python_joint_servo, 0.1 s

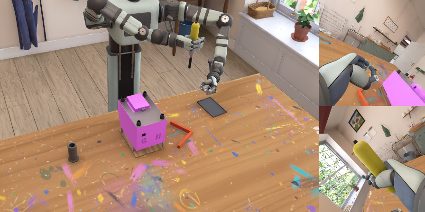R joints 132 11 46 97 -20 26 41, 555 152 481, 2 100 3, 100 -2 0, 0, tips 11 48 96, 17 37 103, 4 32 100, -10 37 100. L joints 94 57 40 97 -41 -5 -7, 570 179 211, 19 -98 -11, -98 -19 0, 0, tips 15 -34 90, 16 -44 91, 5 -38 53, -8 -36 47. Torso joints 726. Base. Camera 1753 -579 1218, -71 32 -63, 37 93 7
right.servo_j([2.298, 0.188, 0.809, 1.698, -0.356, 0.450, 0.716])
right.gripper.move(0.000)
right.move_thumb(0.011, 0.048, 0.096)
right.move_index(0.017, 0.037, 0.103)
right.move_middle(0.004, 0.032, 0.100)
right.move_ring(-0.010, 0.037, 0.100)
left.servo_j([1.638, 1.003, 0.707, 1.690, -0.714, -0.079, -0.130])
left.gripper.move(0.000)
left.move_thumb(0.015, -0.034, 0.090)
left.move_index(0.016, -0.044, 0.091)
left.move_middle(0.005, -0.038, 0.053)
left.move_ring(-0.008, -0.036, 0.047)
torso.move(0.726)
base.move(0.000, 0.000, 0.000)

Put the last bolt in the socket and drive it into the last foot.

right.servo_j([2.302, 0.188, 0.809, 1.699, -0.351, 0.447, 0.717])
right.move_thumb(0.015, 0.062, 0.089)
right.move_index(0.016, 0.022, 0.095)
right.move_middle(0.005, 0.032, 0.100)
right.move_ring(-0.010, 0.036, 0.100)
left.servo_j([1.581, 0.981, 0.742, 1.670, -0.782, -0.061, -0.096])
left.move_thumb(0.016, -0.038, 0.088)
left.move_index(0.017, -0.040, 0.088)
left.move_ring(-0.008, -0.036, 0.048)
